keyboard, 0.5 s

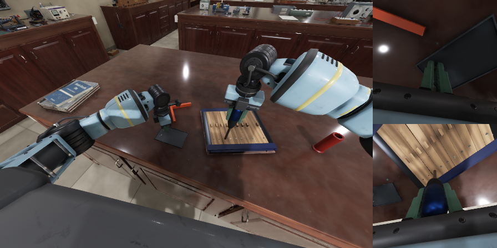R 184 349 328, 0 100 -1, 93 0 -36, 35. L -107 507 400, 0 100 1, 36 0 -93, 6. Base. Head 12 50. Camera 522, 0 76 65, 100 0 0

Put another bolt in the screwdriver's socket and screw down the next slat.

R> a1 f1 x10 L> x2
